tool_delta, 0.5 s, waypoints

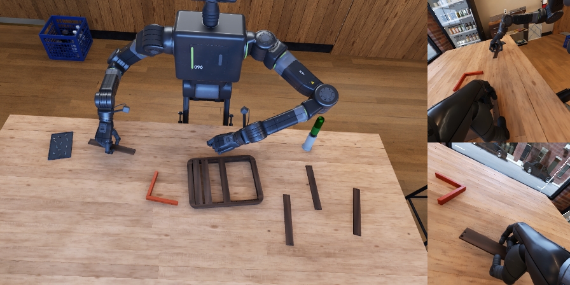R -383 1094 785, 21 98 -5, -25 0 -97, 13, tips 17 27 106, 18 67 107, 6 45 63, -10 43 56, -21 41 51. L 82 1028 776, -11 92 37, 98 3 21, 25, tips 17 -19 106, 17 -75 108, 6 -44 74, -10 -40 66, -21 -39 59. Base. Camera 1881, 4 79 61, 100 -6 0

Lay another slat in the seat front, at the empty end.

R559525419519537506487t501505498i501495498m500500501r500500500l500500500 L493442417532524450500t500500500i500500500m500500499r500500500l500500499 B500500500
